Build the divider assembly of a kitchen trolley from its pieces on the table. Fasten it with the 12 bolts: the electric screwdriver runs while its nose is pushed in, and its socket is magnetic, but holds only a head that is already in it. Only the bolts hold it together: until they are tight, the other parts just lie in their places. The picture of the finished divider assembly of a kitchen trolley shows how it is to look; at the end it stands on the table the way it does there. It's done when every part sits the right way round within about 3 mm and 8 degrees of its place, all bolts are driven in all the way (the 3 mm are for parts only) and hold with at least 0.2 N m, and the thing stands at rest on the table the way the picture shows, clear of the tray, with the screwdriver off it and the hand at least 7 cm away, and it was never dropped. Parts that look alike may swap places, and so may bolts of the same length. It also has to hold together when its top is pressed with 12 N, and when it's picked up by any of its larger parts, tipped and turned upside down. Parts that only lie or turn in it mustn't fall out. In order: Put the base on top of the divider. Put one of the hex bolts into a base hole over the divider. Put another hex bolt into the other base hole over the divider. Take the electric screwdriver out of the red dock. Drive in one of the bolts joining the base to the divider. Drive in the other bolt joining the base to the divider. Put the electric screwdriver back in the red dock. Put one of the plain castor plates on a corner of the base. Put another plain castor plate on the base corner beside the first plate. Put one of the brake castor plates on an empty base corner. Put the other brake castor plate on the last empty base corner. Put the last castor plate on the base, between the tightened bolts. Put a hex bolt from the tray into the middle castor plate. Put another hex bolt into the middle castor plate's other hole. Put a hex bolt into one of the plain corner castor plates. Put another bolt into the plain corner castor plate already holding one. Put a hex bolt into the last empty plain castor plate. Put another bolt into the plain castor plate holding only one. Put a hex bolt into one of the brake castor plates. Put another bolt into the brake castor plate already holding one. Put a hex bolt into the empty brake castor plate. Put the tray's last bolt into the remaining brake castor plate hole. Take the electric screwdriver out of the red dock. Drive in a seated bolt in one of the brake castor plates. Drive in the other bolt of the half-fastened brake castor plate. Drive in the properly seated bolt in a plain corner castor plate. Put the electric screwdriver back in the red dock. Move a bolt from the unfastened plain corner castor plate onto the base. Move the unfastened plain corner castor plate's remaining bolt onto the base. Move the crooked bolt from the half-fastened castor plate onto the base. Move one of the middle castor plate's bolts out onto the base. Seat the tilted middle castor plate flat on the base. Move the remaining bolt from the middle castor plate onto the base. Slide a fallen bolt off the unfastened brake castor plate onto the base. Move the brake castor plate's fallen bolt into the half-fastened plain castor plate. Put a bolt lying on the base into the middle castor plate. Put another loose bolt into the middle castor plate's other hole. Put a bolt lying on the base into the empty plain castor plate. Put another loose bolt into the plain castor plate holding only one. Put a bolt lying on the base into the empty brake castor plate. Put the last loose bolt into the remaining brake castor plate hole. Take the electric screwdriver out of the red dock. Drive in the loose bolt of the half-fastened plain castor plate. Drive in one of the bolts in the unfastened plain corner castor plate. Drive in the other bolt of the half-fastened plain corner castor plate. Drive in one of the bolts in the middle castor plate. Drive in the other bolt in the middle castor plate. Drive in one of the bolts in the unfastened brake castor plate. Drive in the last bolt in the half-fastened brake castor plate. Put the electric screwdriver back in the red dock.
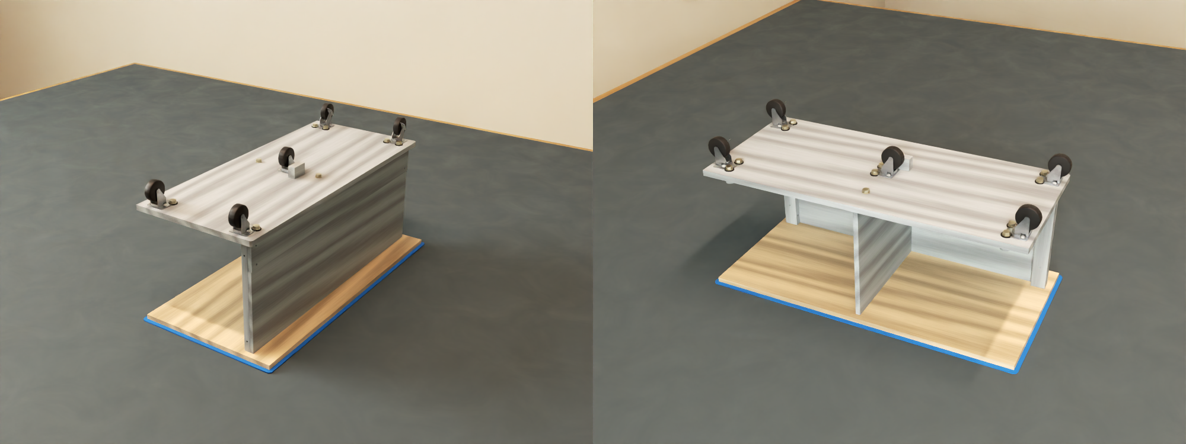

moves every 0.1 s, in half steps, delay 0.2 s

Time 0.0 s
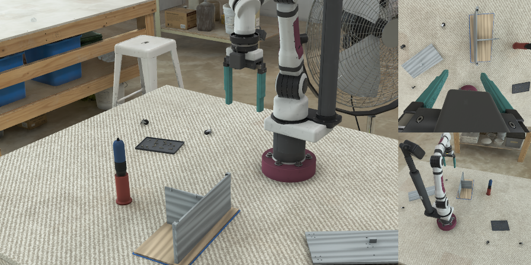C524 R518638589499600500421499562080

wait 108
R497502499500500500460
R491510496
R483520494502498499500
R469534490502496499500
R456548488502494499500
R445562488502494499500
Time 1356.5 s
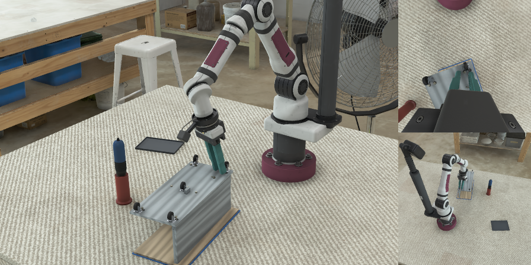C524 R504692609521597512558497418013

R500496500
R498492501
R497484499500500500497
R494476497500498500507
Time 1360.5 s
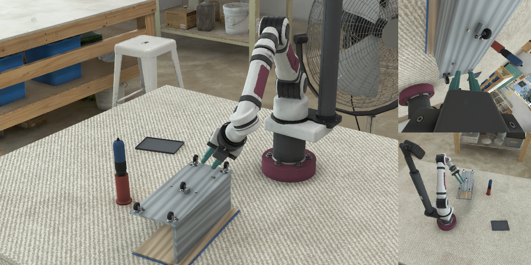C524 R495683602465571560413451507020

R505506493546458476500
R508508491551460475500
R510508490550466478500
R513508490545472481500
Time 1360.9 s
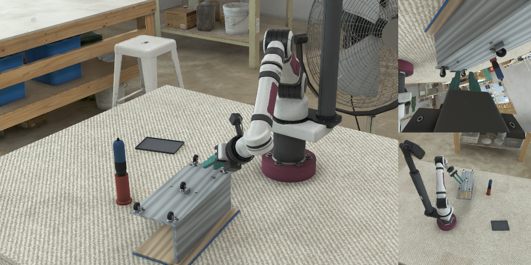C524 R496684601455557568411472464020

R510508494533480485500
R509506495523488491500
R505504497513494495500
hold
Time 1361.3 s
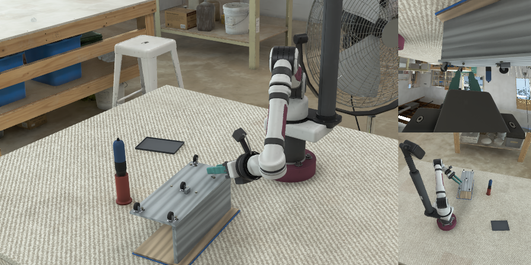C524 R499686599447542574417496444020

hold
hold
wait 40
R500504500
R499508503500500500494
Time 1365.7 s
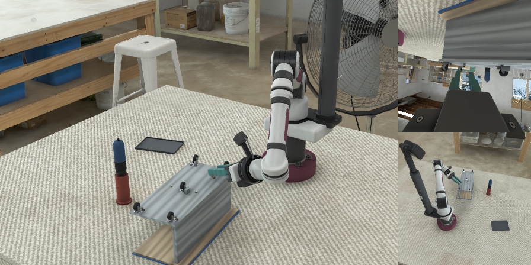C524 R499686599447539575418500442020

R499512505
R498516508500498500500
R498518508
R497516506
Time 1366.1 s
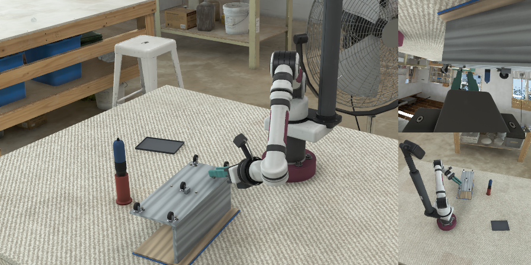C524 R499688600447539575419500442014

R498512504
R498508501
R500504500500500500503
hold
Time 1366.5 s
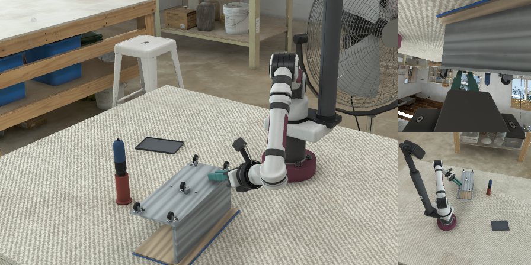C524 R498691601446539575419500442014

hold
R500502500500500500494
hold
hold
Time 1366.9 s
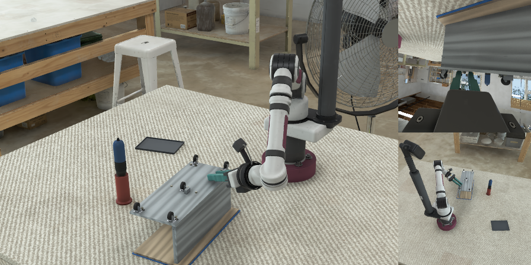C524 R498691601446539575419500442017

R500502500497500499497
hold
R500502500500500500497
hold
